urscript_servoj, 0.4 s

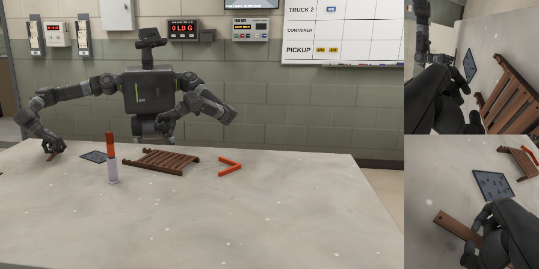R joints 46 80 -41 85 119 -85 -92, 400 -452 15, 0 0 -100, -1 100 0, 8, tips 18 31 106, 18 63 108, 6 45 63, -10 42 56, -21 41 51. L joints 67 35 -46 99 102 -79 -87, 496 56 114, 37 -39 -84, 64 76 -7, 16, tips 17 -25 106, 17 -69 108, 7 -43 74, -10 -40 66, -21 -39 60. Torso joints 180. Base. Camera 2030 72 618, -94 11 -31, 12 99 -1
servoj([0.7958, 1.3904, -0.7109, 1.4811, 2.0760, -1.4864, -1.6089]) # right
rq_move(235) # right
set_thumb([0.018, 0.031, 0.106]) # right
set_index([0.018, 0.063, 0.108]) # right
set_middle([0.006, 0.045, 0.063]) # right
set_ring([-0.010, 0.042, 0.056]) # right
set_little([-0.021, 0.041, 0.051]) # right
servoj([1.1758, 0.6077, -0.7997, 1.7220, 1.7773, -1.3754, -1.5224]) # left
rq_move(212) # left
set_thumb([0.017, -0.025, 0.106]) # left
set_index([0.017, -0.069, 0.108]) # left
set_middle([0.007, -0.043, 0.074]) # left
set_ring([-0.010, -0.040, 0.066]) # left
set_little([-0.021, -0.039, 0.060]) # left
set_torso([0.180])
set_base([0.000, 0.000, 0.0000])

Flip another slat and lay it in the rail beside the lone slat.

servoj([0.9620, 1.2606, -0.6985, 1.5161, 2.0732, -1.6184, -1.1987]) # right
rq_move(255) # right
set_thumb([0.018, 0.038, 0.103]) # right
set_index([0.019, 0.057, 0.105]) # right
set_middle([0.006, 0.044, 0.063]) # right
set_ring([-0.011, 0.043, 0.056]) # right
servoj([1.0939, 0.6680, -0.6857, 1.7410, 1.8811, -1.3378, -1.6875]) # left
rq_move(211) # left
set_index([0.017, -0.068, 0.108]) # left
set_little([-0.021, -0.038, 0.060]) # left
set_base([0.000, 0.000, 0.0001])
